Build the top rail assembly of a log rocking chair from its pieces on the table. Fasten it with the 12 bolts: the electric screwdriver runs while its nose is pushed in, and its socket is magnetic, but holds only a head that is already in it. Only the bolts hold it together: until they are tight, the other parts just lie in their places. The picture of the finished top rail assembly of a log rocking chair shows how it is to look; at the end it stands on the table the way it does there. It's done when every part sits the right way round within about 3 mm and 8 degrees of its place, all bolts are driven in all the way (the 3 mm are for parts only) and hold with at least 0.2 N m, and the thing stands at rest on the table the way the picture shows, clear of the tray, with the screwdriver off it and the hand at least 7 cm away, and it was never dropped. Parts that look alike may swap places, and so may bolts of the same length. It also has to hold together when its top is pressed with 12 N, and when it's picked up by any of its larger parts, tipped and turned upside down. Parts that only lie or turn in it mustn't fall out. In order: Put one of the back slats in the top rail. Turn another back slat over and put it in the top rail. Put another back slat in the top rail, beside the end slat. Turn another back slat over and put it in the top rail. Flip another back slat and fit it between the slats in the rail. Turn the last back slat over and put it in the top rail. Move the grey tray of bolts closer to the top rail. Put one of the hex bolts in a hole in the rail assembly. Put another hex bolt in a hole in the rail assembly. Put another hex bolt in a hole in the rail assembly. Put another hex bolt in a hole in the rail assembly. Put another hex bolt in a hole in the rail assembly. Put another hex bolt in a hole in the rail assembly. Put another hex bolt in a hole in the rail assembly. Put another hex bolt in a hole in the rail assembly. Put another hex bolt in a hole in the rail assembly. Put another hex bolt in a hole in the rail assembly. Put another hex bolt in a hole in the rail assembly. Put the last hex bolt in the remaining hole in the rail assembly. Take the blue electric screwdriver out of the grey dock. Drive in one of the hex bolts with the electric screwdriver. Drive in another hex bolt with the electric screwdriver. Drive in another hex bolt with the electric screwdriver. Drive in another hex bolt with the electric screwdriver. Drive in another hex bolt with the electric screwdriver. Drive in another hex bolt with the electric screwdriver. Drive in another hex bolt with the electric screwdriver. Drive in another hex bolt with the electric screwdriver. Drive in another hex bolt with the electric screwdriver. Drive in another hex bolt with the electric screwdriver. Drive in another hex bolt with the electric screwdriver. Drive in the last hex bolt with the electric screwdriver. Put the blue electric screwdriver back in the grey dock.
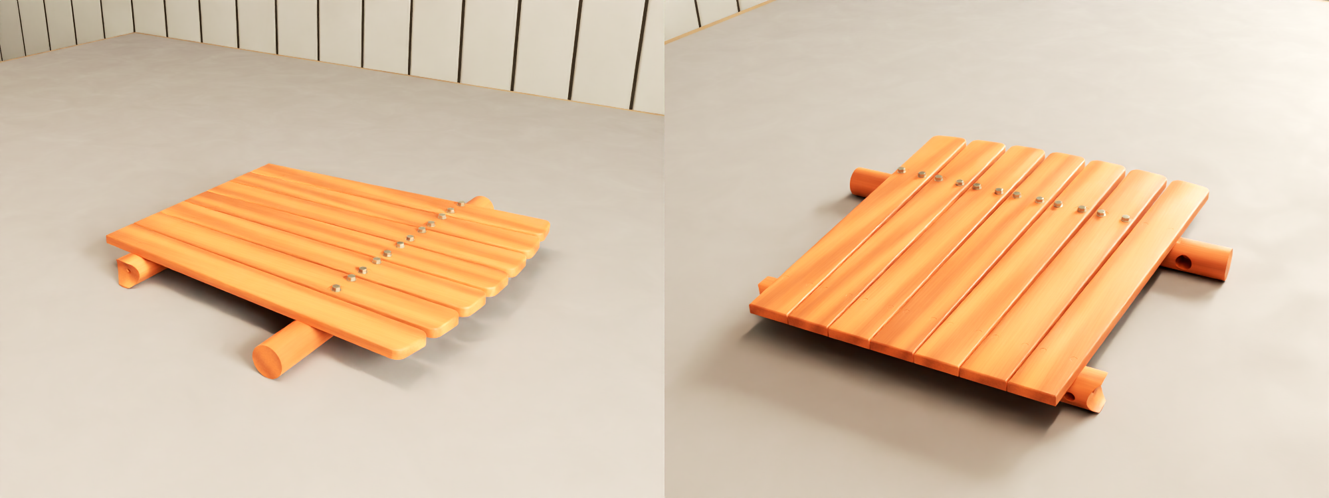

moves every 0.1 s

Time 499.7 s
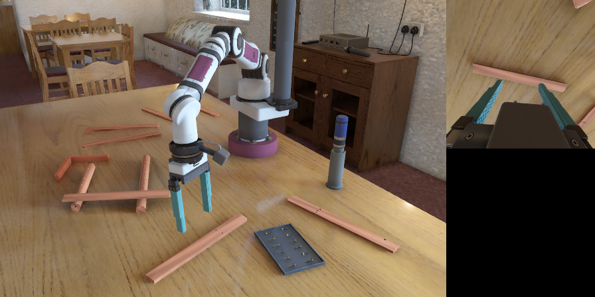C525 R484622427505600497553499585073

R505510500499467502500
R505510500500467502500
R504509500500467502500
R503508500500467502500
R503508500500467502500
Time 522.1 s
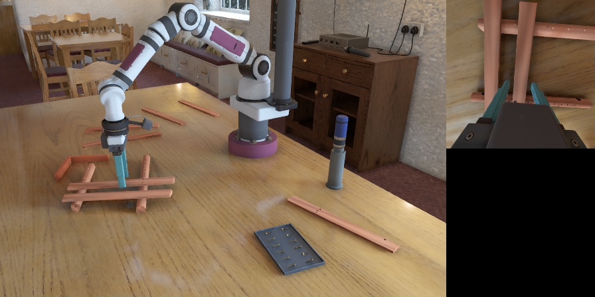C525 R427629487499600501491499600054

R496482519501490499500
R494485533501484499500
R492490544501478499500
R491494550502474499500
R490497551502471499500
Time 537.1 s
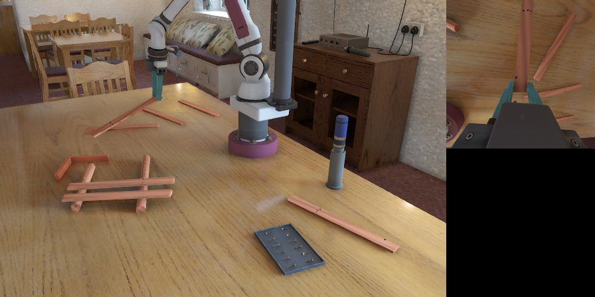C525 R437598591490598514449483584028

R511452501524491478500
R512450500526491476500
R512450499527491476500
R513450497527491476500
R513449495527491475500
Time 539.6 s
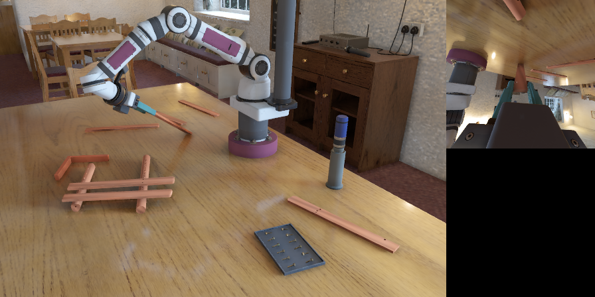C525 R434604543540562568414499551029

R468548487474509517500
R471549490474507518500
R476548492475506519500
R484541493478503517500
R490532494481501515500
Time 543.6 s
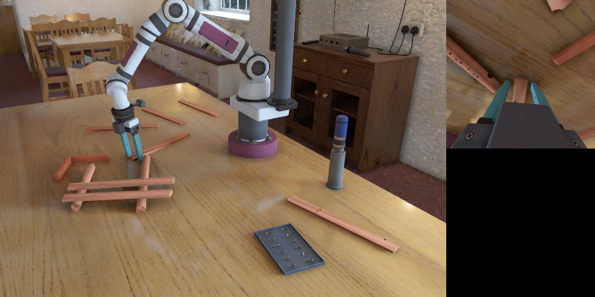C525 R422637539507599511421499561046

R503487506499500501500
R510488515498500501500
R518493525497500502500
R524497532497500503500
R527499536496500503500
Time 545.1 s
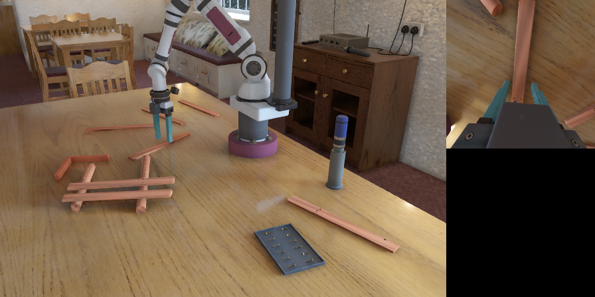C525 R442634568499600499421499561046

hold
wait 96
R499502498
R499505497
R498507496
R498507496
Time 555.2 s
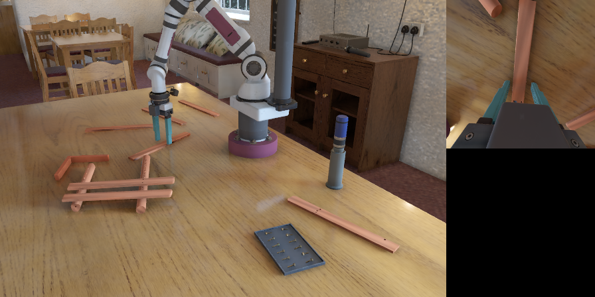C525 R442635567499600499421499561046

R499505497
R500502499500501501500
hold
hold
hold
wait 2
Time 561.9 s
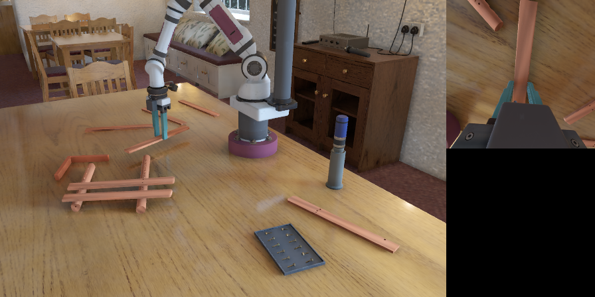C525 R440628563497600500425498567029

R486483465499515499500
R483490457499518500500
R482495454499520500500
R481498453499521500500
R480498453498522501500
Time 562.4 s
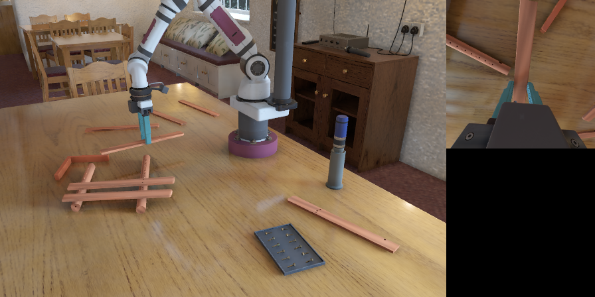C525 R432624541498600502453498588029

R480499454498521501500
R481500456499518500500
R483502460499515500500
R487504467499512501500
R492507476499508501500
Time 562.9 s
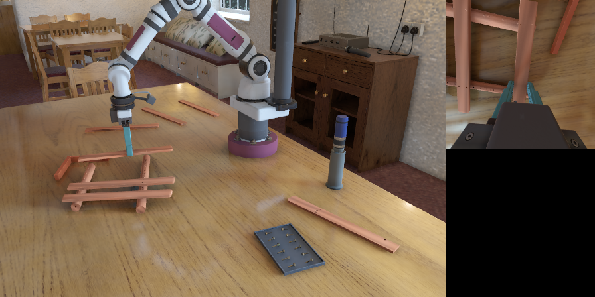C525 R424624521498600502480498598029

R495511488499504501500
R498512496
R499507499499501500500
hold
hold
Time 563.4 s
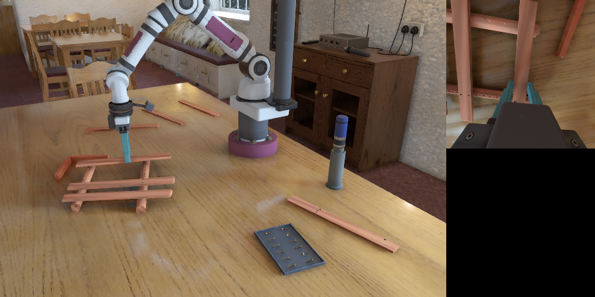C525 R423628519498600501483499598029

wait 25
R500502500500499500500
R500504500
R500504500
R500504500
R500504500
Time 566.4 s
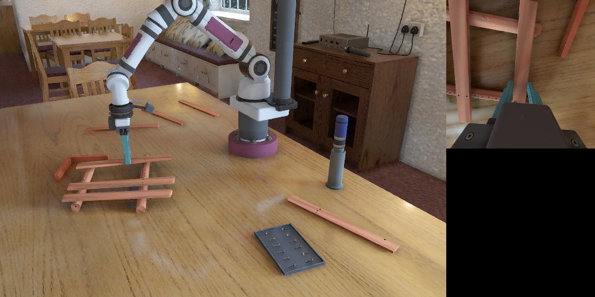C525 R423630519498600501482499598029

R500504500
hold
hold
hold
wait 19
R500500500500500500515
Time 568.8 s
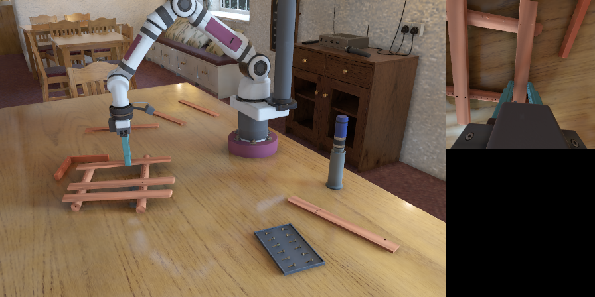C525 R423631519498600501482499598029

R500500500500500500508
hold
hold
hold
hold
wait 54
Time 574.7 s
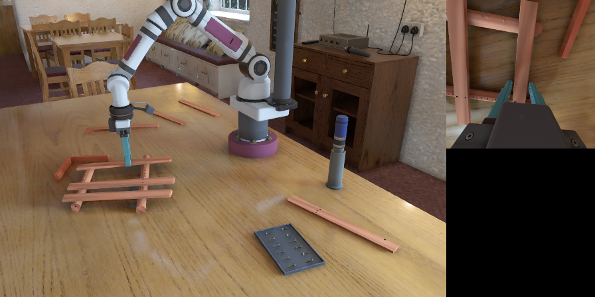C525 R423631519498600501482499598037

R500497501500499500540
R499488502500498500540
R498481508500496500540
R495481522500491500540
R492486535501486499540
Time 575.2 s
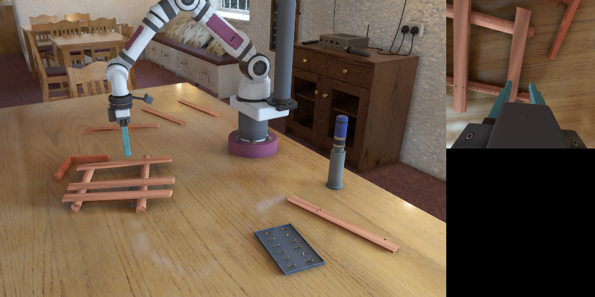C525 R422624526498600500472499596039

R489491543501481499540
R487495546502478499533
R485498548502476499500
R485499550502475499500
R486499551503474499500
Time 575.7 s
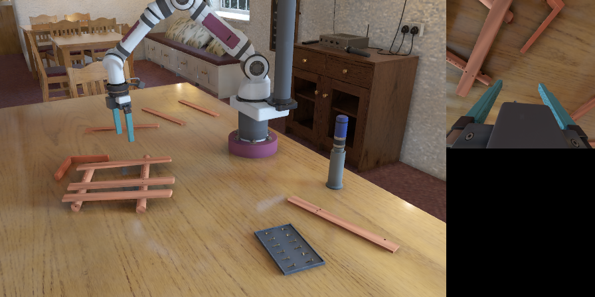C525 R413621550500600502435499576080

R486500551503472500500
R486500550502472500500
R486500550502472499500
R486499551503473499500
R485499551503473500500
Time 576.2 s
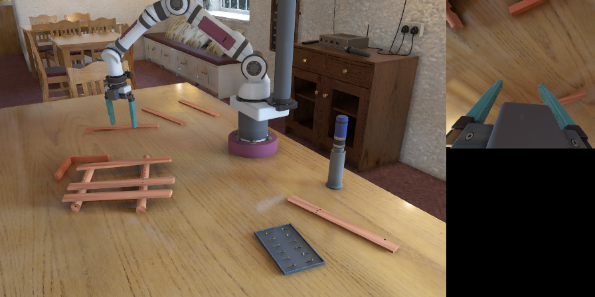C525 R406621575500600504406499534080

R484499550503474500500
R485499549502476500500
R486498548502479500500
R487498544502482500500
R489499537502486500500
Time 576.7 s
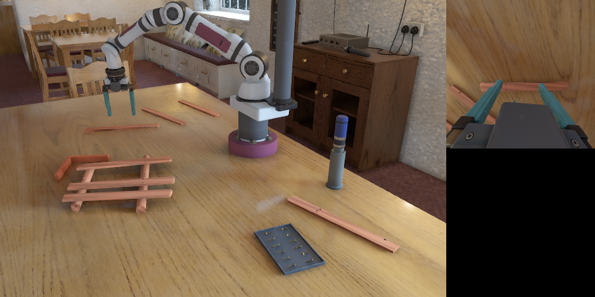C525 R399620598499600506400500496080

R492499527502490501500
R496500514501495501500
R498500505
R499500501
hold
hold
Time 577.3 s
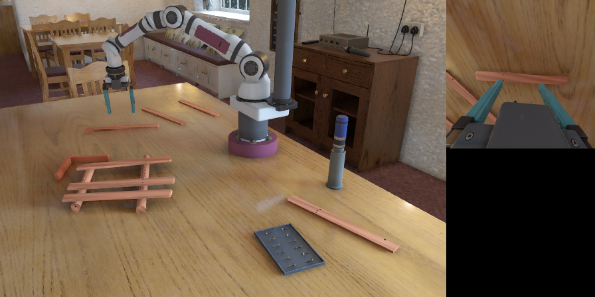C525 R397620603498600507401499489080

hold
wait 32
R500501501500504500466
R500506503499516500500
R500510505499527501500
R500511505499532501500
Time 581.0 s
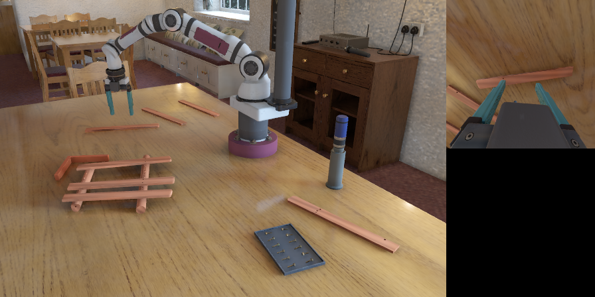C525 R397623606499600506401498517058

R499509504499533502500
R500509502498533502500
R500508502498533501500
R500508502499532501500
R500508502499532501500
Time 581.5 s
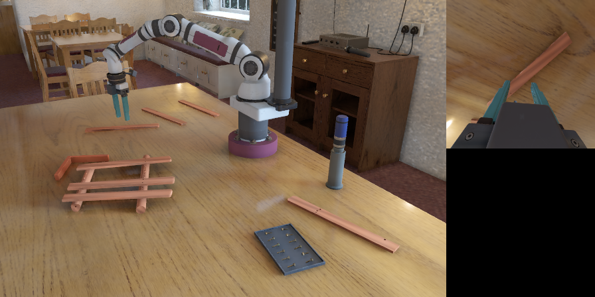C525 R397627609500600504429497571046

R500509502498533501500
R500509502498533501500
R499510502499532502500
R498511502499529502500
R499511501499521501500
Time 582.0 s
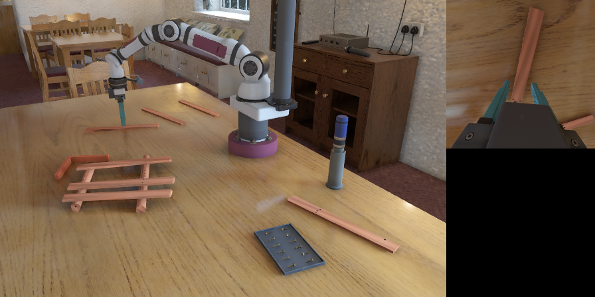C525 R398633611499600501479498598046

R500510500499512500500
R500510499500505500500
R500508500
R500504500
hold
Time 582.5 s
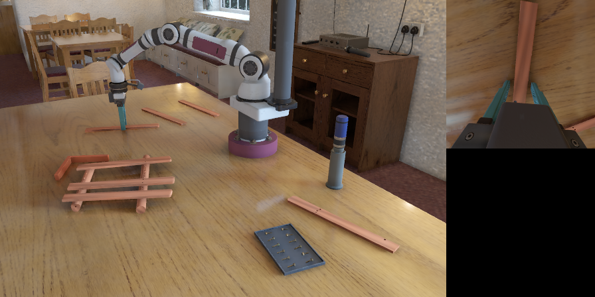C525 R398637611499600501486499599046

hold
hold
hold
hold
hold
hold
hold
hold
hold
hold
hold
hold
hold
hold
hold
hold
hold
hold
hold
hold
hold
hold
hold
R500500500500500500460
R500500500500500500460
R500500500500500500460
R500500500500500500468
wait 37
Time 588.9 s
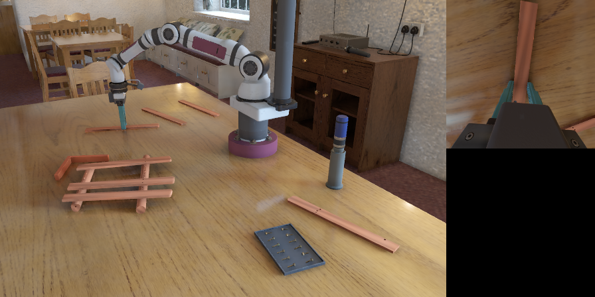C525 R398637611499600501486499599029

R501494500
R501484499
R502478492
R506477480
R510481467
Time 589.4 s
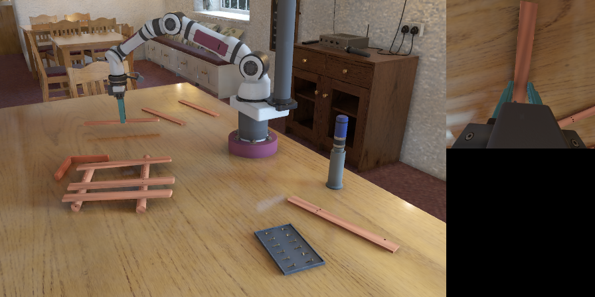C525 R400627606498600502486498599029

R513487457
R514493451
R514496448
R514497448
R513497448
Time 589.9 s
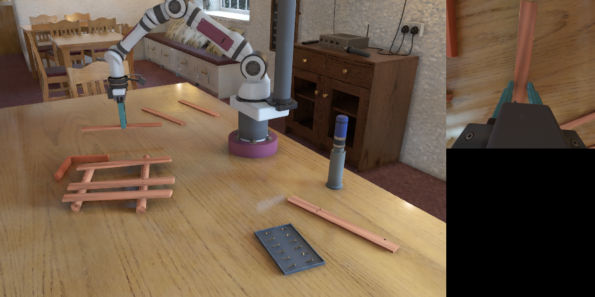C525 R407624580498600502486498599029

R513498447499499500500
R513499447
R514499447
R514500447
R513500448
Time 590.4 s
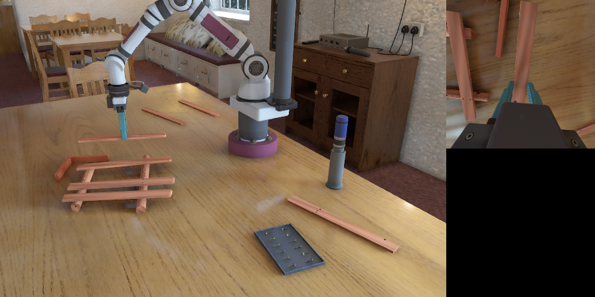C525 R414624552497600502485497599029

R512500448
R512499448
R514498448
R514499449
R513500451498499500500
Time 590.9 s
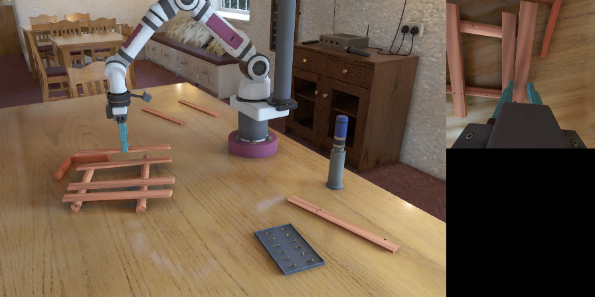C525 R421623525497600502485497599029

R510503457
R508506465
R505509476
R502512488
R500511496
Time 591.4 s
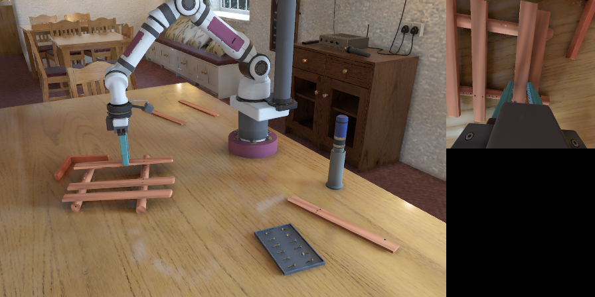C525 R424627511497600501484499599029

R500505499500500500500
hold
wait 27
R500501500
R499502499499500499500
R500503499
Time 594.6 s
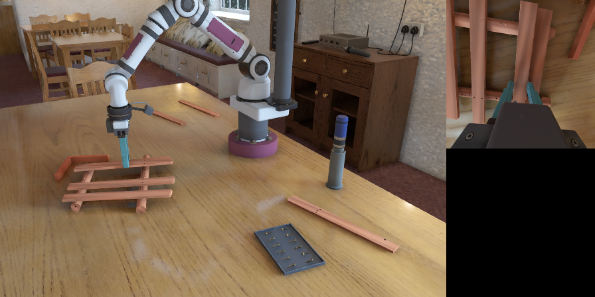C525 R424628511498600501484499599029

R500504500500500500500
R500504501
R500503500
hold
hold
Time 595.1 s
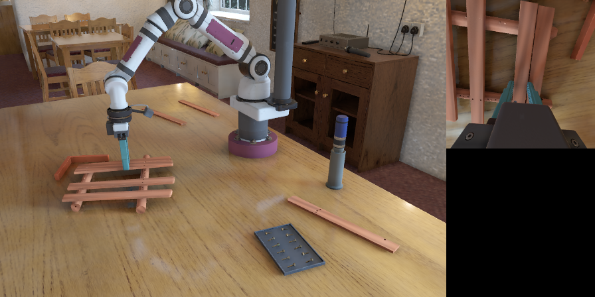C525 R424630511498600501484499599029

hold
hold
hold
hold
hold
hold
hold
hold
hold
hold
hold
hold
hold
hold
hold
hold
hold
hold
hold
hold
R500500500500500500514
R500500500500500500508
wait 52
R500500500500500500540
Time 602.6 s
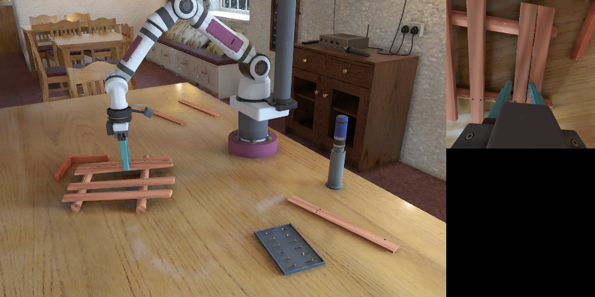C525 R424630511498600501484499599037

R502493499500500500540
R506483498500500500538
R517480492500498500500
R531484484500497499500
R541490479500496499500
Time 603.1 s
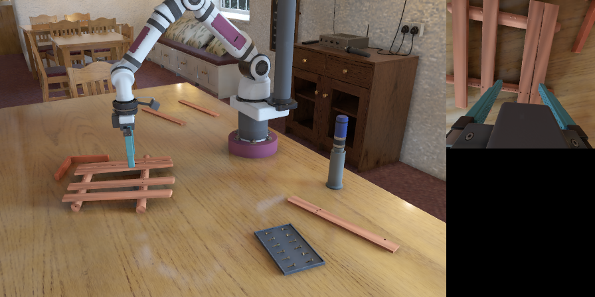C525 R431623507498600501482499598080

R546494478500496499500
R548497477501495498500
R548500477501494498500
R548501476500494498500
R548501476500494498500
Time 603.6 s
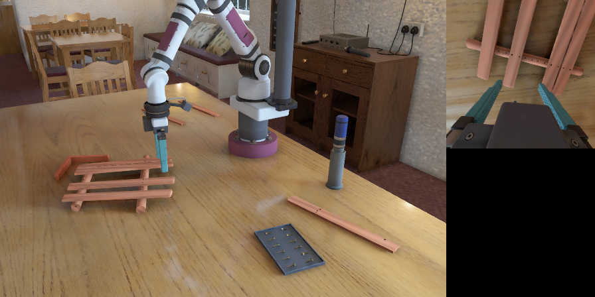C525 R456621495498600502472498596080

R549500475500494498500
R549500476500494497500
R550500476500494497500
R550500476500493498500
R550500476500493498500
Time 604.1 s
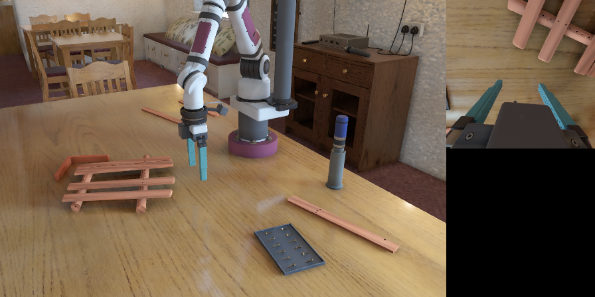C525 R482621482499600503461497592080

R549500476500493497500
R548499476500494497500
R547499476499493497500
R547500476499493497500
R549500475500494498500
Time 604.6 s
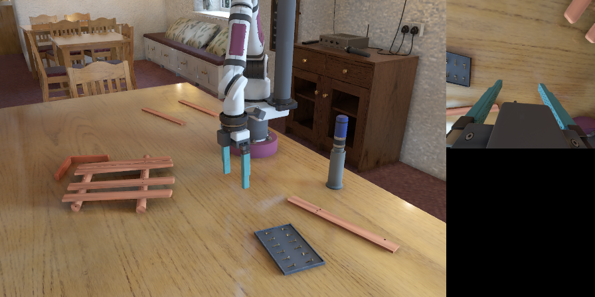C525 R506621469501600503450498587080

R550500475500494498500
R550501475500493498500
R549501475500493497500
R548500475500494497500
R547500475499495498500
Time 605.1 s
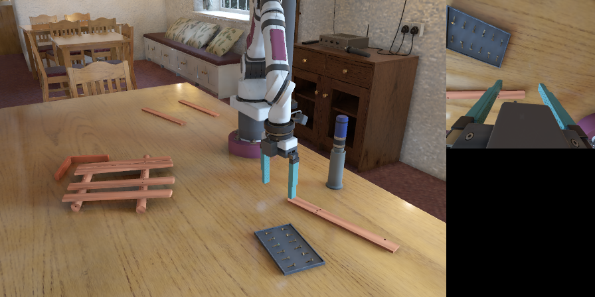C525 R532621456502600505441497580080

R547500475499495498500
R547501477499495498500
R546501478499495498500
R542501481500496498500
R536500483500497498500
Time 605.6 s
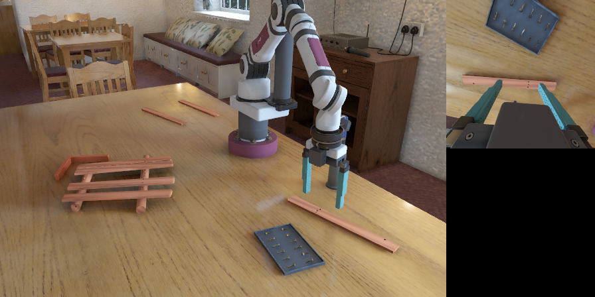C525 R556621444503600506434498575080

R524500489
R510500495
hold
hold
hold
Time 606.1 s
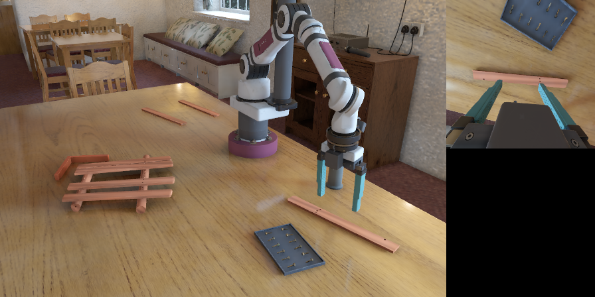C525 R562621441504600506433499574080

hold
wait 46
R499501503500503499466
R494503511500512496500
R489505519499521492500
R487505523499527490500
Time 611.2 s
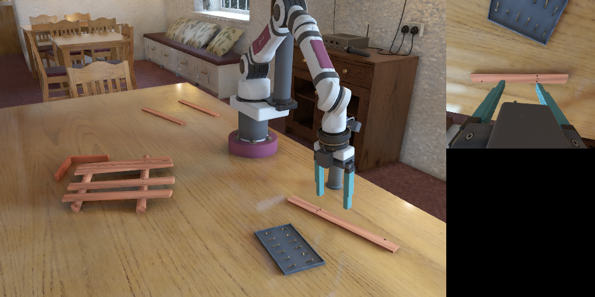C525 R559622446511599503446503584060

R488505523500530489500
R488504520500532488500
R488504518500533487500
R488504517500532487500
R489504516500530489500
